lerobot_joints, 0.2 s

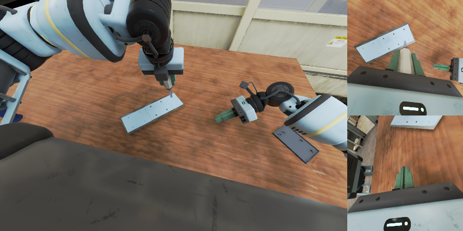R joints 92 45 -74 92 -55 69 -51, 474 -111 830, -31 77 -56, 91 7 -40, 2. L joints 126 33 -82 116 -99 94 92, 494 105 970, 31 -2 -95, 15 -99 7, 30. Torso joints 361. Base. Camera 197 15 1247, 51 12 -85, 22 -97 0
{"right_j1.pos": 92.1, "right_j2.pos": 44.9, "right_j3.pos": -73.9, "right_j4.pos": 92.2, "right_j5.pos": -55.3, "right_j6.pos": 68.7, "right_j7.pos": -50.6, "right_grip.pos": 1, "left_j1.pos": 125.8, "left_j2.pos": 33.0, "left_j3.pos": -82.3, "left_j4.pos": 115.9, "left_j5.pos": -99.4, "left_j6.pos": 94.1, "left_j7.pos": 91.6, "left_grip.pos": 27, "t1.pos": 360.5, "forward.pos": 0.0, "left.pos": 0.0, "turn_left.pos": 0.0}

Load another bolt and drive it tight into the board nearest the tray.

{"right_j1.pos": 89.2, "right_j2.pos": 39.3, "right_j3.pos": -72.1, "right_j4.pos": 89.6, "right_j5.pos": -52.9, "right_j6.pos": 65.8, "right_j7.pos": -60.7, "right_grip.pos": 0, "left_j1.pos": 128.7, "left_j2.pos": 29.9, "left_j3.pos": -80.2, "left_j4.pos": 112.6, "left_j5.pos": -90.7, "left_j6.pos": 97.7, "left_j7.pos": 92.2, "left_grip.pos": 13, "t1.pos": 357.0, "forward.pos": 0.1, "left.pos": 0.1, "turn_left.pos": 0.0}
